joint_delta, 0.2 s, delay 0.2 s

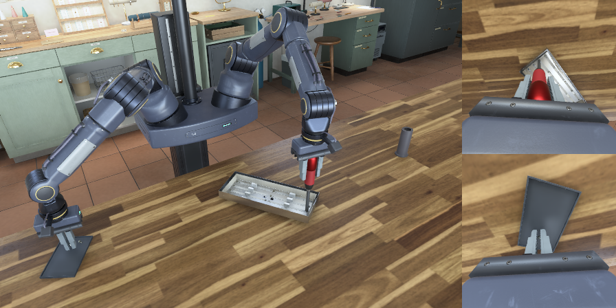R joints 14 72 -70 77 62 57 105, 388 -568 29, -5 1 -100, -14 -99 0, 6. L joints -10 62 -1 59 -21 66 10, 610 114 157, -4 1 -100, -16 -99 0, 35. Torso joints 564. Base. Camera 1233 -435 742, -76 37 -53, 46 89 -6

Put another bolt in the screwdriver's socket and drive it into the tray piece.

R514514508480503497506514 L501503499502499492500490 B500500500
